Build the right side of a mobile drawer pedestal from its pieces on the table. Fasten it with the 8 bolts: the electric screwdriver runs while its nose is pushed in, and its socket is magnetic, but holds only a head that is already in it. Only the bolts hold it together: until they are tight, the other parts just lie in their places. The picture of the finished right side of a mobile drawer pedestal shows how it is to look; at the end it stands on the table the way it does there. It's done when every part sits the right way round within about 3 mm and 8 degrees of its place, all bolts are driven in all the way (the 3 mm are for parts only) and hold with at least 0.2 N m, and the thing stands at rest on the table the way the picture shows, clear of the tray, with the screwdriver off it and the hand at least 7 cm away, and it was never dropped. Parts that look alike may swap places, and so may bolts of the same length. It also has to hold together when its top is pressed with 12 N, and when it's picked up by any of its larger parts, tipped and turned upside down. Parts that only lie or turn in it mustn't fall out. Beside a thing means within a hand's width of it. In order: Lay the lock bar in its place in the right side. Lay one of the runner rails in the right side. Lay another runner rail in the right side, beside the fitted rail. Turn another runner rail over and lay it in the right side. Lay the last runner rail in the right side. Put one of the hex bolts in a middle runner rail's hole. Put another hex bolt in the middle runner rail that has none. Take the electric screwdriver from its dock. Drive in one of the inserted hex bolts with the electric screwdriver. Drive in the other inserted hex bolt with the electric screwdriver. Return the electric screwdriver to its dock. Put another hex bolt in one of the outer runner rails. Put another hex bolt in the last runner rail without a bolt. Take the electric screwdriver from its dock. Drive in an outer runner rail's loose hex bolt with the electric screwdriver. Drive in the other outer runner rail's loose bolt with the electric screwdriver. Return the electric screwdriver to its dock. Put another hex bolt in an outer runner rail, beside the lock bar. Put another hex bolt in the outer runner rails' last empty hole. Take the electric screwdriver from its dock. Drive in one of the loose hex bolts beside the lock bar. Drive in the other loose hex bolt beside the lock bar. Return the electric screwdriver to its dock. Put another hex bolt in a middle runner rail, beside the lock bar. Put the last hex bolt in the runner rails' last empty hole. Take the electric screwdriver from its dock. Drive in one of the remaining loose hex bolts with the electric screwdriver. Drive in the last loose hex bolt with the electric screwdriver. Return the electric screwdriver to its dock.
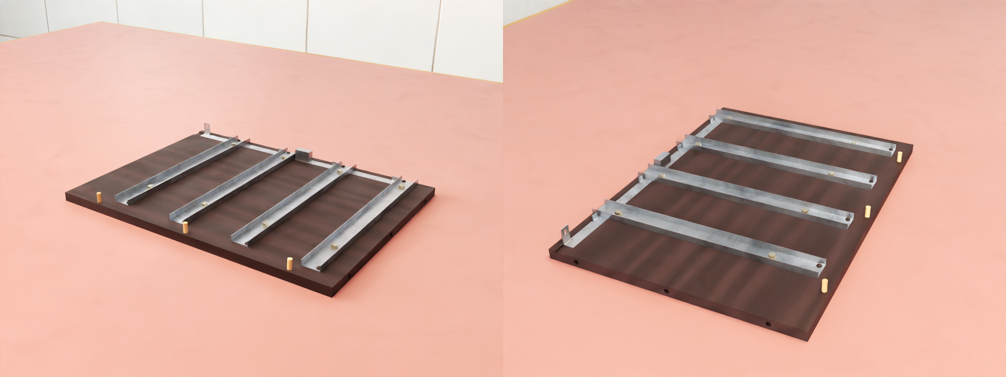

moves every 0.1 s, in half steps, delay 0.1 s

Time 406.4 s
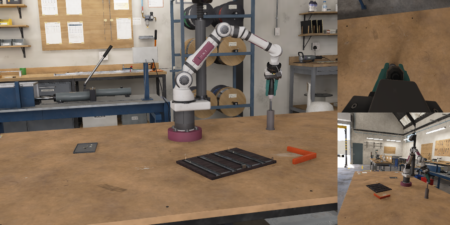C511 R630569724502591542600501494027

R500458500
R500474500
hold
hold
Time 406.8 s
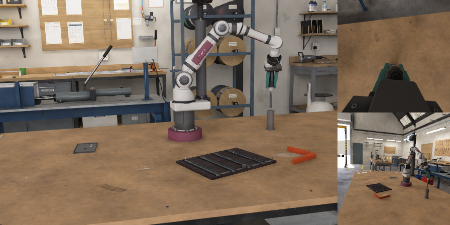C511 R630560724502591542600501494027

hold
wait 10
R500498489500502500500
R499498474500504500500
R497496450498508499500
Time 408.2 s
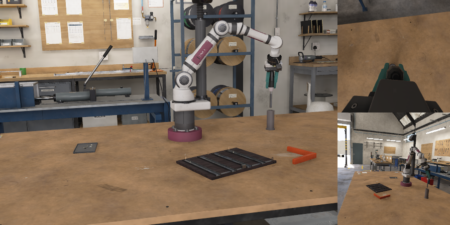C511 R630560722502591542600501493027

R494496425496514500500
R487496410497516501500
R483498402497516501500
R480498403495518502500
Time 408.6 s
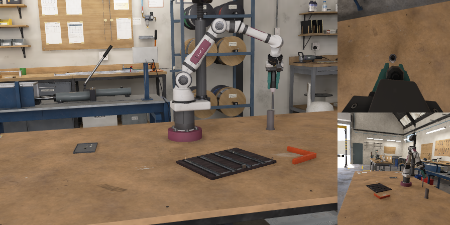C511 R629560708506591541599501484027

R477500406495518502500
R473500407497518501500
R470502408497518501500
R469504412497518503500
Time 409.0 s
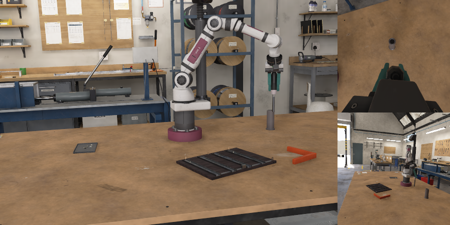C511 R624560684512592539595501469027

R466504415497518503500
R462504418497518501500
R459506421497518501500
R458508423497518501500
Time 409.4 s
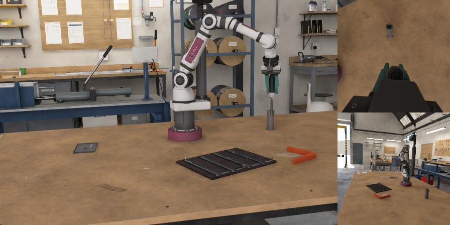C511 R617561668516592536591501458027

R456508424497518501500
R454510428497518501500
R451512431498516499500
R449512432500518500500
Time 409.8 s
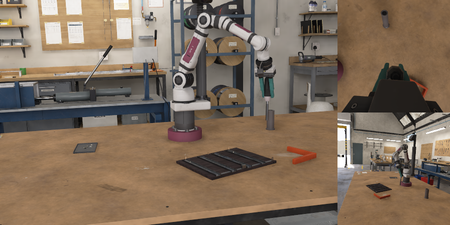C511 R608563651521592533584500446027

R448512434500518500500
R448514438499518502500
R445516441499518502500
R442516442500518500500
